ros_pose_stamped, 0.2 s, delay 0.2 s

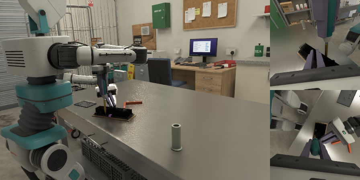R 358 -97 163, 0 0 -100, 98 18 0, 30. L 397 -122 67, -45 -77 -46, -86 50 0, 12. Base. Camera -490 -983 472, 77 59 -25, 59 -80 -6
right_pose: {position: {x: 0.3584, y: -0.0966, z: 0.1631}, orientation: {x: -0.641, y: -0.768, z: 0.001, w: 0.000}}
right_gripper: {position: 0.0303}
left_pose: {position: {x: 0.3970, y: -0.1218, z: 0.0674}, orientation: {x: 0.426, y: -0.742, z: 0.259, w: 0.449}}
left_gripper: {position: 0.0118}
base: {forward: 0.0000, left: 0.0000, turn_left: 0.000}

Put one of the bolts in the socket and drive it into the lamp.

right_pose: {position: {x: 0.3600, y: -0.0958, z: 0.1611}, orientation: {x: -0.641, y: -0.768, z: 0.001, w: 0.001}}
right_gripper: {position: 0.0000}
left_pose: {position: {x: 0.3968, y: -0.1209, z: 0.0634}, orientation: {x: 0.428, y: -0.743, z: 0.256, w: 0.447}}
